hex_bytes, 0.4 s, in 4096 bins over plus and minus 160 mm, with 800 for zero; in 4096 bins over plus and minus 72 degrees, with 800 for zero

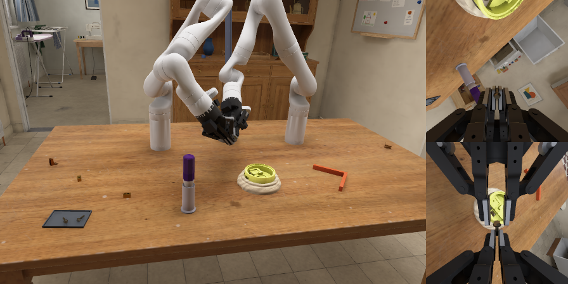R 68 389 953, 60 77 20, 79 -54 -30, 4. L 86 388 1001, -1 47 -88, 79 -54 -29, 19. Camera 578, 2 39 92, 100 -4 0

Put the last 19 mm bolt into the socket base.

800800800800800800FFF8067FF818800800800C71
